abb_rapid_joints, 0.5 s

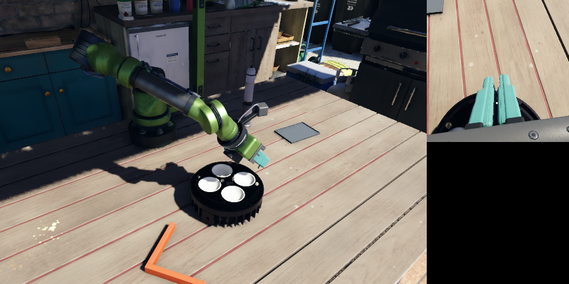R joints 57 57 74 102 -29 55 87, 445 89 131, 9 68 -73, 100 -5 8, 8. Camera 861 -393 590, -66 51 -55, 59 80 4
MoveAbsJ [56.8,56.5,73.8,101.6,-29.3,55.1,87.0], vmax, fine, tool0;
g_MoveTo 8.1;

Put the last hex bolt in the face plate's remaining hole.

MoveAbsJ [63.9,57.6,63.3,93.6,-12.0,63.3,66.0], vmax, fine, tool0;
g_MoveTo 0.2;
